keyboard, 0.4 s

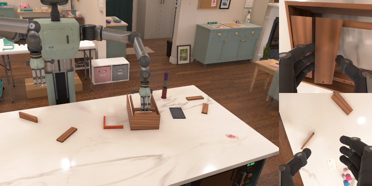R -556 625 1301, 0 100 -1, 38 -1 -92, 58, tips 0 -39 145, 23 37 146, 0 37 146, -23 37 147. L 78 845 1414, 3 97 -23, -14 23 96, 39, tips 0 29 145, 23 -28 146, 0 -28 146, -23 -28 146. Base. Camera 1729, 2 46 89, 100 -5 0

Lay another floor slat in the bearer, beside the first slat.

L> z3 thumb 0 11 2 index 0 -5 1 middle 0 -6 1 ring 0 -5 1
